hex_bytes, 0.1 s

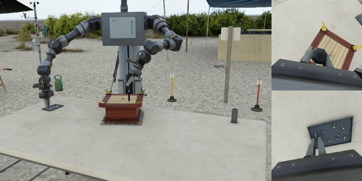R -717 664 2081, 1 100 0, 50 0 87, 10. L -66 420 1765, -56 82 -15, -26 0 97, 31. Base. Camera 698, -1 26 97, 100 2 0

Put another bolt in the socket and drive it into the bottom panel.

801800811800800800E94800800800800800800FEF800800800
